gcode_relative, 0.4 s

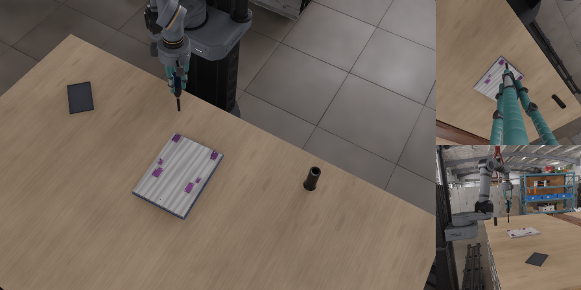R 423 193 289, 1 -1 -100, -100 2 -1, 30. Base. Camera 1206 814 1475, -46 -27 -84, -52 85 2

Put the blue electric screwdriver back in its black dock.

G91 G1 X0.0 Y0.0 Z0.0 A0.0 B0.0 C0.0 S9.8
M100 (base) 0.0 41.0 0.0
